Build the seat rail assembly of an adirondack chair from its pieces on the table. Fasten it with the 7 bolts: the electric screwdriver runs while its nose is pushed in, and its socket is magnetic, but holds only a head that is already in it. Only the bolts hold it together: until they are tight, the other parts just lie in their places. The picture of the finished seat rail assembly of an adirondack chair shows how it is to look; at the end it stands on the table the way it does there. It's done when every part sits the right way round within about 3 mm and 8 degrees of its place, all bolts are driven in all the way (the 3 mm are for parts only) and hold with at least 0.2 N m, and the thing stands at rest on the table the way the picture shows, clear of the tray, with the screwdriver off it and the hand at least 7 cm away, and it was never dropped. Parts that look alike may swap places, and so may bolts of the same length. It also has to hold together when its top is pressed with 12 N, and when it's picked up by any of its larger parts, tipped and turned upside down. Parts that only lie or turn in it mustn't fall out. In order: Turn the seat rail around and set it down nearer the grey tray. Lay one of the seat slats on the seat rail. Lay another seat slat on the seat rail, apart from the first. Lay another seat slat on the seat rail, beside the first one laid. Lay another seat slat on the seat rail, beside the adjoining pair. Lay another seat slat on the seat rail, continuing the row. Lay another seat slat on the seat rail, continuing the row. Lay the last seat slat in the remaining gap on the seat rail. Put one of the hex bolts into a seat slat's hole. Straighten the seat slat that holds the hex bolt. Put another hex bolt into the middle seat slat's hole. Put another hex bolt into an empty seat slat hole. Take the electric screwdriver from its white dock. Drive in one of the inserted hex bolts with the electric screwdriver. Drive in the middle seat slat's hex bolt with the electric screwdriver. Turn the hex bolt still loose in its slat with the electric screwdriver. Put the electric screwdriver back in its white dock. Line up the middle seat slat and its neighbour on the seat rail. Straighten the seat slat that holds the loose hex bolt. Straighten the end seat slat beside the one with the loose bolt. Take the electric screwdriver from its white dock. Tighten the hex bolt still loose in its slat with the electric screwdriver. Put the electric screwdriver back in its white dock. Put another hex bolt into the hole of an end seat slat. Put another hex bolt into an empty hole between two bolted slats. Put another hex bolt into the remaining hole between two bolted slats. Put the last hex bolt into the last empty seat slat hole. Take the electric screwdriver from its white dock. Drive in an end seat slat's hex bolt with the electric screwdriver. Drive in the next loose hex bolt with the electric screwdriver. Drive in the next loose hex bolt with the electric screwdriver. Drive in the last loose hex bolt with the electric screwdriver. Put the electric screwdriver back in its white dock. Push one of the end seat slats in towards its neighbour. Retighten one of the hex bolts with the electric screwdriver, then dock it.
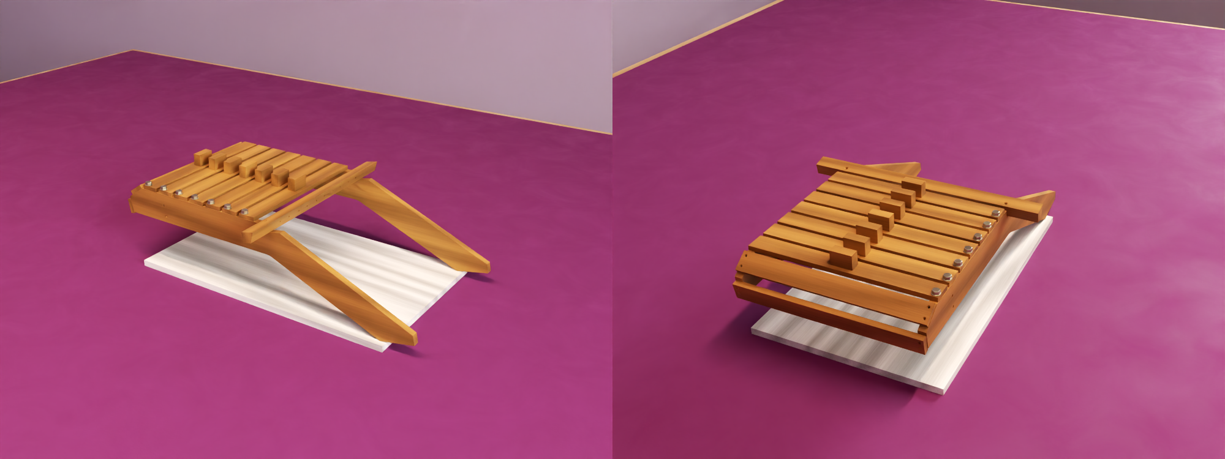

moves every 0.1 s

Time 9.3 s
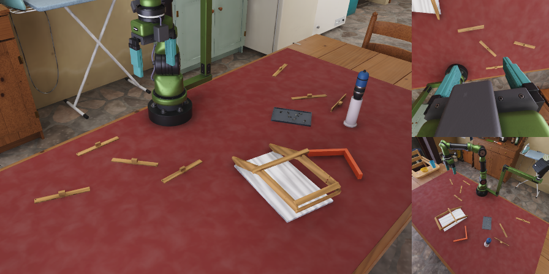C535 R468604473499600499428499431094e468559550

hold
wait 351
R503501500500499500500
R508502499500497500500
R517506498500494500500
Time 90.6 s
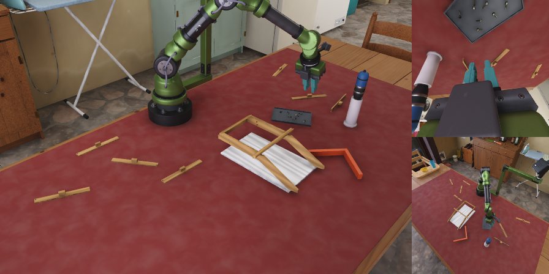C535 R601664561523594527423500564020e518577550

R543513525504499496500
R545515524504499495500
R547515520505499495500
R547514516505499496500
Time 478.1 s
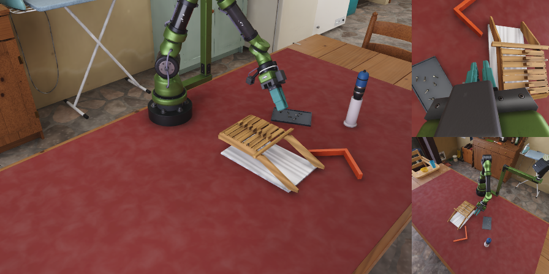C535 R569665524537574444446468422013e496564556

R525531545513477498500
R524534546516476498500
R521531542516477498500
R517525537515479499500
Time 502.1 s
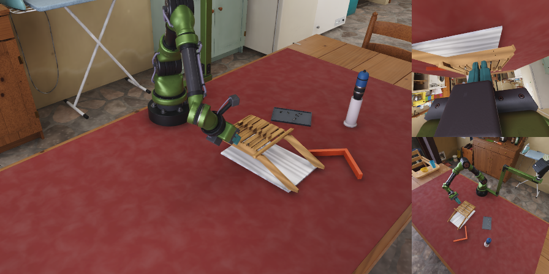C535 R525667483549571550428501569006e483575510

R503501504
R504501504
R503501504
R501501502
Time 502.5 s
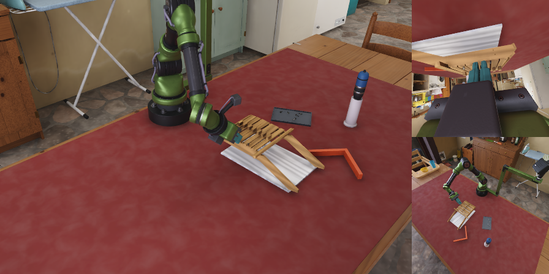C535 R527667484549571550428500569006e483575511

R500502500
hold
hold
R500500500
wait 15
R500501500
R500503500
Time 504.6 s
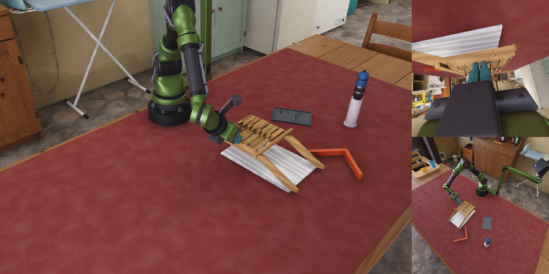C535 R527668484549571550428500569006e484575511

R500504500
hold
hold
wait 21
R501501500
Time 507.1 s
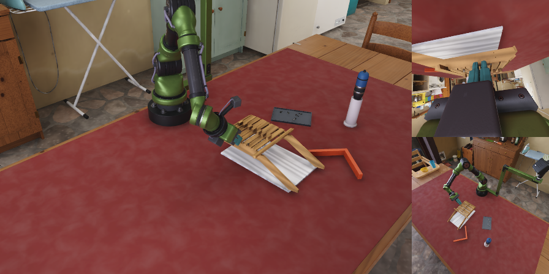C535 R527669484549571550428500569006e484575510

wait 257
R500500500500500500514
R500500500500500500504
hold
R500499499
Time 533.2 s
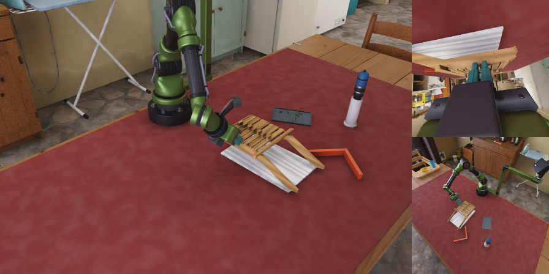C535 R527669484549571550428500569016e484575510

R499497499
R498494498
R497490498
R499485500498501502500
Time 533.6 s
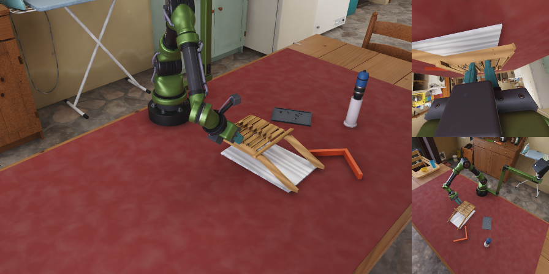C535 R526666483549572550428500570020e483575511

R504480503495502504500
R513478511492504508500
R521478518490505511503
R528483526488505513500
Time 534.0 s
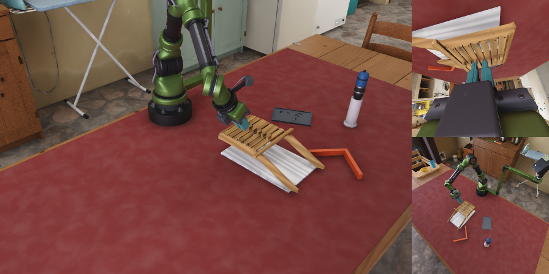C535 R533657489542583537432501574010e484567524

R531490531487506514500
R533496534487506515500
R534500536488507516500
R535504537488507516500
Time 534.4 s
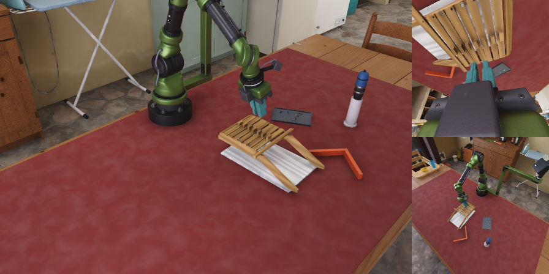C535 R547655504524596517439501579013e485562540

R535507536488507516500
R535510535488507516500
R534512535489507516500
R531515534490507517500
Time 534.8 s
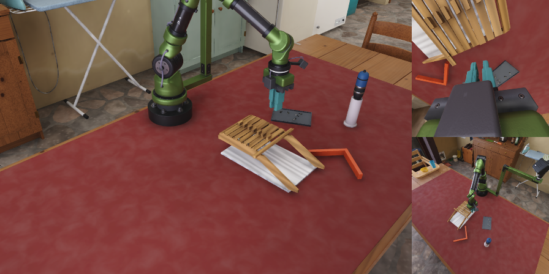C535 R562660519501600499446501584013e496565544

R528518533490507517500
R527522533490507517500
R526526533490507517500
R526528531491506517500
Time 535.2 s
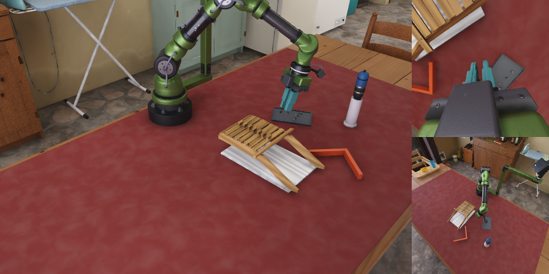C535 R574670533475596486455501589013e517576550

R525528528491506517500
R522527526492506516500
R519526524494505514500
R513520517496504510500
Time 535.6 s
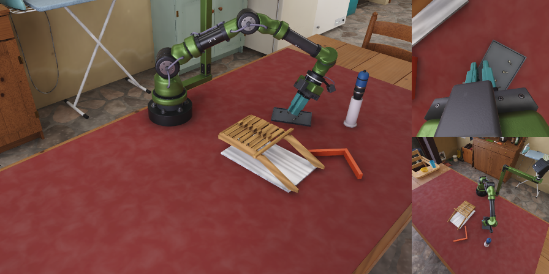C535 R582680542454587480462501592013e537600558

R508514512498502507500
R504506506499501503500
hold
R500500500
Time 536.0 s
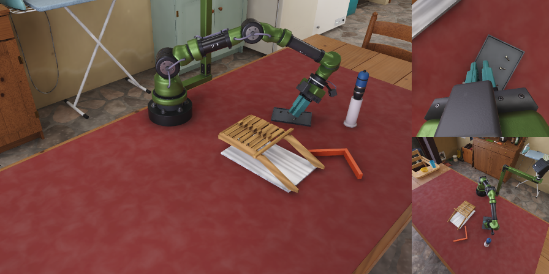C535 R584683546448583479463501593013e541609560

hold
hold
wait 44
R501501500
R502504501501501500500
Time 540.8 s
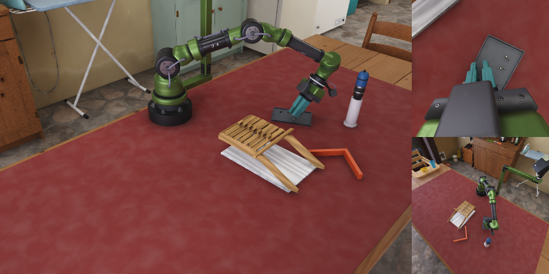C535 R584683546449583479463501593013e541609560

R503507501501502500500
R504509500
R503508500500501501500
R501505501
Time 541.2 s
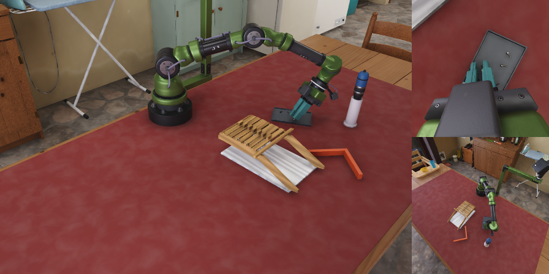C535 R585687546448583481465500594013e542613560

R501503501
R501502501
hold
hold
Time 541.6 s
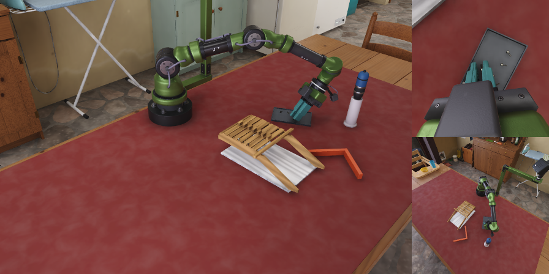C535 R586688546447583481466500594013e543614560

R500500500500500499487
hold
hold
hold
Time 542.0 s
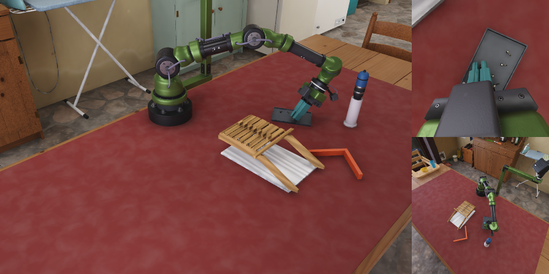C535 R586688546448583481466500594006e542613560

hold
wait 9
R500501500500500500515
R500501500500500500508
hold
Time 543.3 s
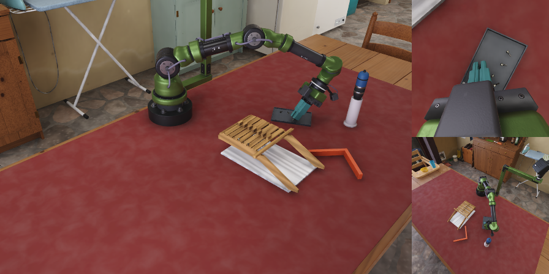C535 R586687546448583481466500594004e542613560

hold
hold
hold
hold
R500498500
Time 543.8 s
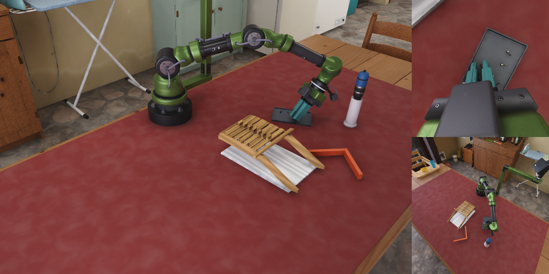C535 R586688546448583481466500594012e542614560

R500496501
R500493501
R500490500
R500490499
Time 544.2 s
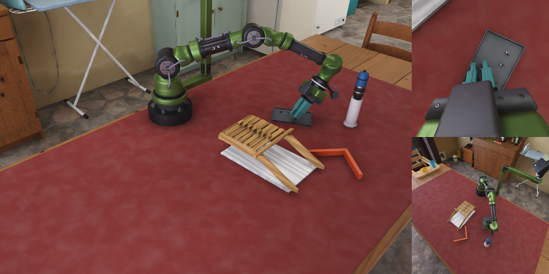C535 R586685546448583481466500594012e542612560

R500493499
R500496499
hold
hold
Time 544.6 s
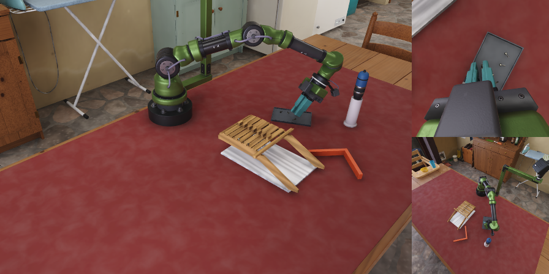C535 R586683546448583481466500594012e542611560

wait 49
R500501500
R501505500500501500500
R501508499500502501500
R500509499500502500500
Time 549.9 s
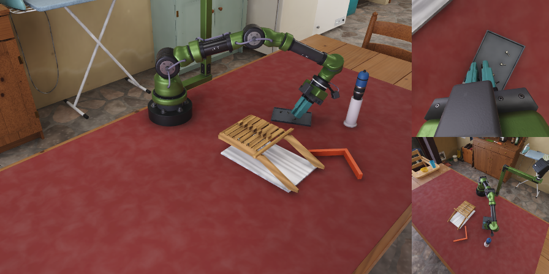C535 R586685546447583482467500595012e542613559

R500509499
R500506500
R500504501
R500502501
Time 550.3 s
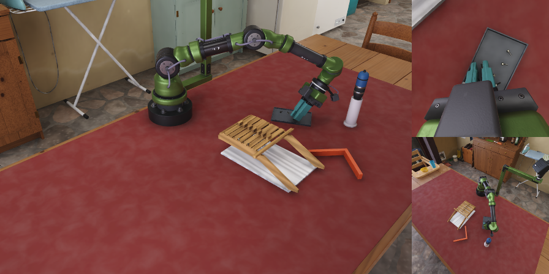C535 R586688546448583482468500595012e543614559

hold
hold
R500500500500500500488
hold
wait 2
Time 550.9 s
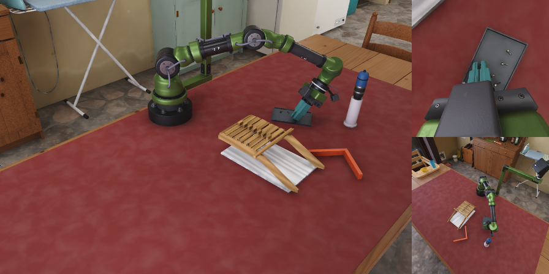C535 R586688546448583482468500595005e543614559

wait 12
R500501500500500500514
R500501500500500500508
hold
hold
hold
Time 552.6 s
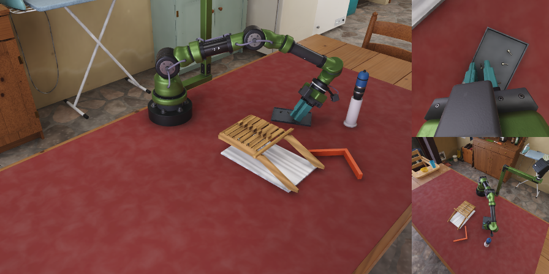C535 R586688545448583482468501595018e543614559

hold
R500500500
R500498500
R500496500
R500492500
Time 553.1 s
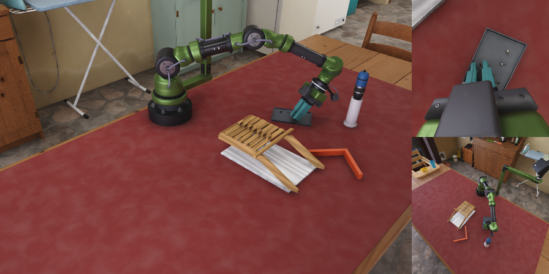C535 R586687546448583482468500595012e542614559

R500489500
R500490499
R500493499
hold
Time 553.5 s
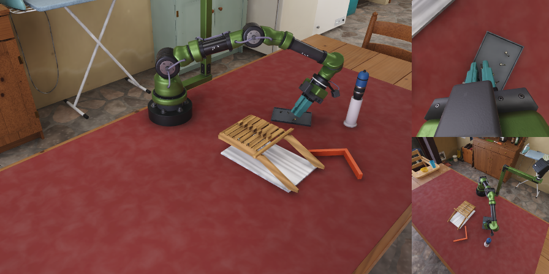C535 R586683546448583482468500595012e542612559

R501499500
hold
hold
hold
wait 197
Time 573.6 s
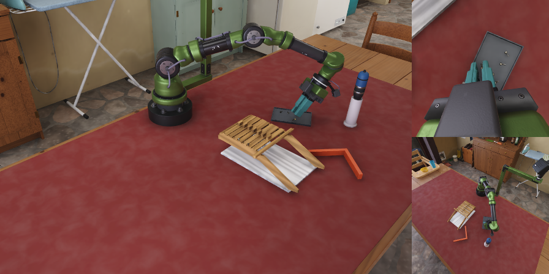C535 R586683546448583482468500595012e542612559

R498502500
R496505500500499500500
R496507500
R498509501500498500500
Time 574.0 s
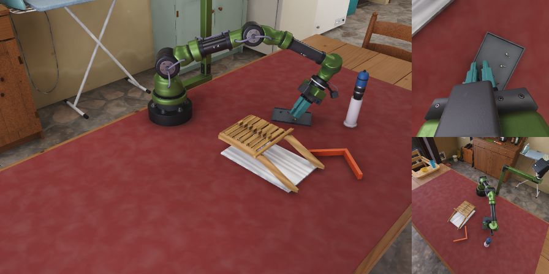C535 R585685546448583481467500594012e542611560

R498509500
R499507500
R500504499
hold
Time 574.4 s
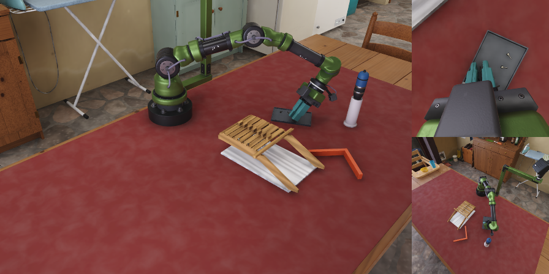C535 R585688545448583481466501594012e542612560

R500501500
R500501500500500500487
hold
hold
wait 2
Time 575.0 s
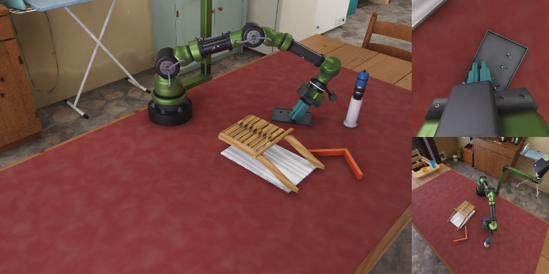C535 R585688546448583481466500594006e542612560

hold
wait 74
R500500500
R500497500
R498492499500500499500
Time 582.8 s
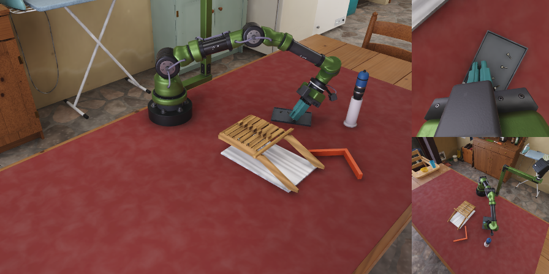C535 R584687546448583481466501594006e542612560

R495485496501499497500
R490479491503498493500e483460490
R484474485505497489500
R478471481506496487500
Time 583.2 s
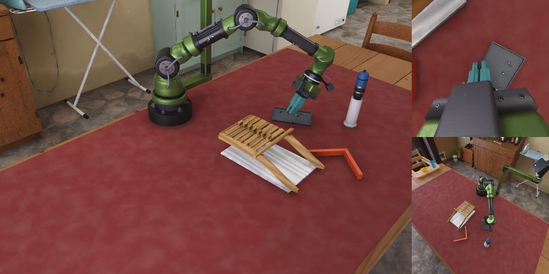C535 R579678541460590483462500593006e534596556

R474469478507495485500
R473470475508495484500
R473472473508495484500
R471474473509494485500
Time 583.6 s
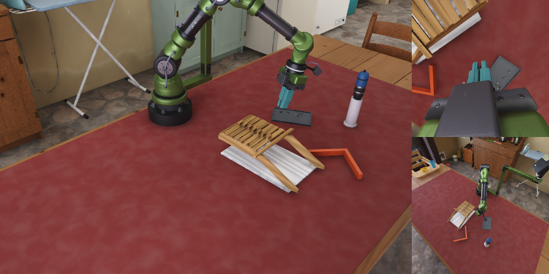C535 R569666532480598491456500590006e513573550

R468475473509494485500
R466476472509495485500
R466478471510495485500
R466481471510494485500
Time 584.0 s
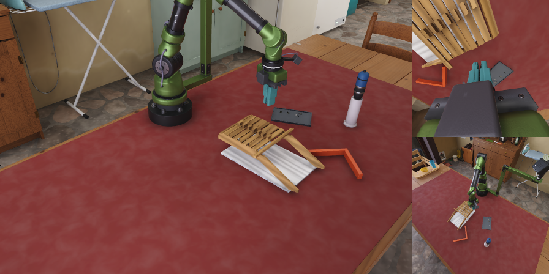C535 R553655518506600506448499585006e491562546

R465484471510494486500
R464489471510494486500
R465493471511494486500
R465499471512494486500
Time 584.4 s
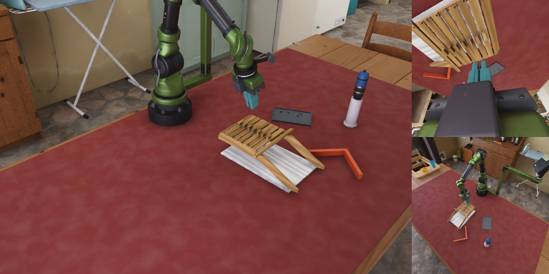C535 R538651506526594522440498580006e479560546

R465506469512493486500
R466513470511493486500
R470520474511493486500
R474525478511494487500
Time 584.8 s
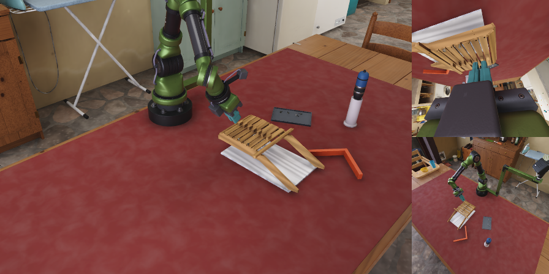C535 R524658494541581541433497574006e482563533

R478527483510495489500
R483524488508496491500
R489518492506497494500
R494510495503498497500
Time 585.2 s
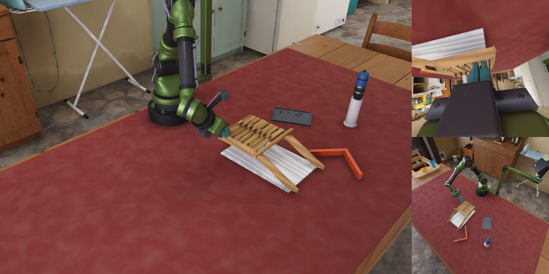C535 R517667489548571552429497570006e484571516

R498504498
hold
hold
hold
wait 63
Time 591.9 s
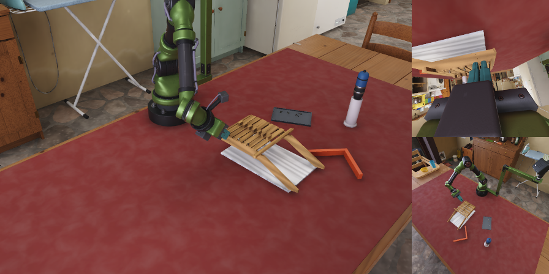C535 R517667489547571552428497570006e484572515

R502500502
R505500504500500499500
R506501505
R505502505
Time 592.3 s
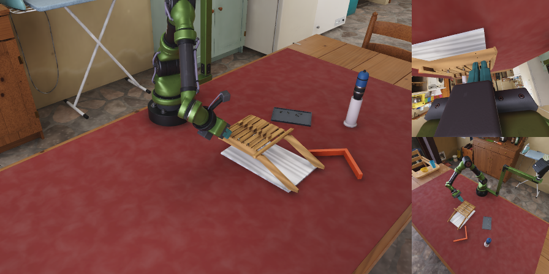C535 R519667491548570552428498570006e484572515

R503502503
R502501501
R501501500
hold
R500501500
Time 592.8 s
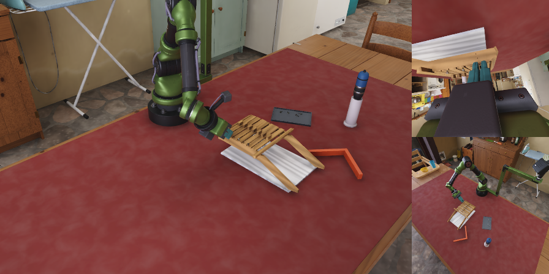C535 R520668491548570552428498570006e485572515

hold
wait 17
R501501499
R501501498
hold
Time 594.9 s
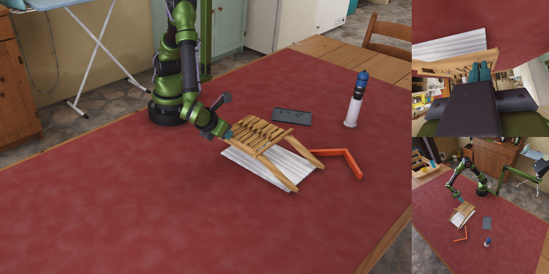C535 R520668491548570552428498570006e485573515

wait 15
R500501500
R500502500
R500502500
R500502499
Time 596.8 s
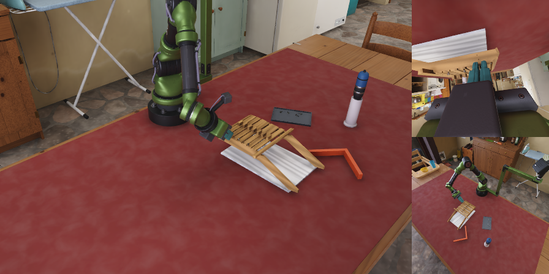C535 R520669491548570552428498570006e485573514

R499503499
hold
hold
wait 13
R500502499
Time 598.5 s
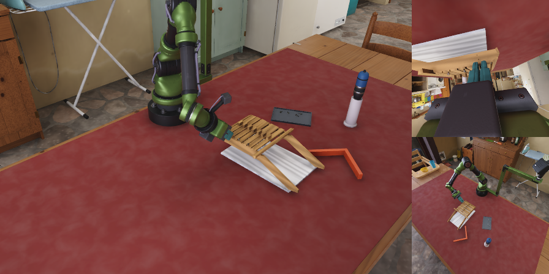C535 R520669491549570553428498569006e485573514

R500501500
R500500500
R500499501
R499499501
